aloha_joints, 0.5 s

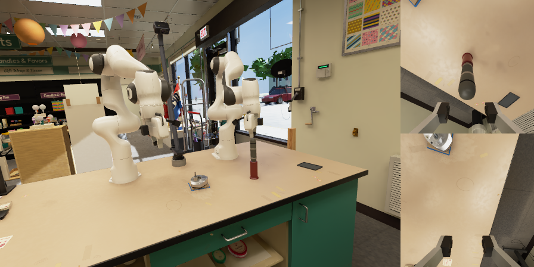R joints 4 -9 11 136 5 53 -85, 521 -229 1050, 0 4 -100, 99 12 0, 42. L joints 26 -18 -16 152 -9 45 -122, 461 285 1008, 3 2 -100, -64 77 0, 50. Camera 1318 -375 1227, -91 38 -18, 40 91 -7
[0.461, -0.321, -0.276, 2.647, -0.161, 0.785, -2.136, 0.62, 0.065, -0.162, 0.196, 2.370, 0.081, 0.921, -1.483, 0.52]

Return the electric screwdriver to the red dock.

[0.460, -0.361, -0.268, 2.621, -0.161, 0.851, -2.133, 0.62, 0.065, -0.162, 0.199, 2.370, 0.072, 0.921, -1.472, 0.52]
